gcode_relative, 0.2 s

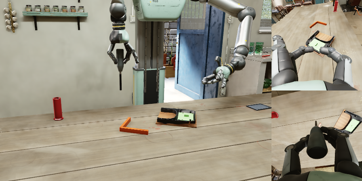R 384 -324 1059, -1 3 -100, 9 100 3, 26, tips 0 -23 144, 23 18 146, 0 22 146, -23 78 145. L 462 110 936, 16 -91 -38, -97 -8 -21, 14, tips 0 16 129, 23 -95 136, 0 -15 131, -23 -103 129. Base. Camera 1481 -562 1211, -93 27 -26, 28 96 0

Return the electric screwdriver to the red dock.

T1 G91 G1 X-9.8 Y-42.4 Z-2.2 A0.0 B0.0 C0.0 S11.3
T2 G91 G1 X-2.7 Y10.4 Z0.2 A0.0 B0.0 C0.0 S13.4
